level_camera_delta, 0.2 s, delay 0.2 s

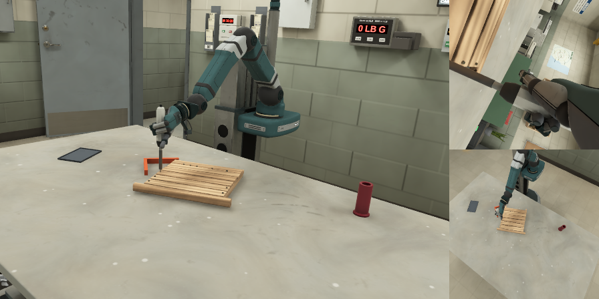R -241 336 1233, -91 34 -25, 23 -10 -97, 0, tips 65 96 79, 21 32 68, 4 33 59. Base. Camera 501, 2 29 96, 100 -6 0

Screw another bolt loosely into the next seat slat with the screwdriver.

R501501499t499500501i501502495m501505495
